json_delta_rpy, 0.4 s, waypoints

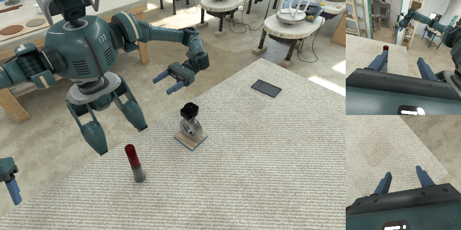R 483 -469 267, 44 -23 -87, -47 -89 0, 66. L 429 133 318, 0 -100 -9, -100 0 0, 80. Base. Camera 974 -222 836, -56 40 -73, 63 78 -5

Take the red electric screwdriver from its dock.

{"right": {"position": {"x": 0.1, "y": 0.5, "z": 0.8}}, "left": {"position": {"x": 0.4, "y": 0.3, "z": -0.3}, "rotation": {"roll": 0.0, "pitch": -0.2, "yaw": 0.0}}, "base": {"forward": 0.0, "left": 33.8, "turn_left": -0.1}}
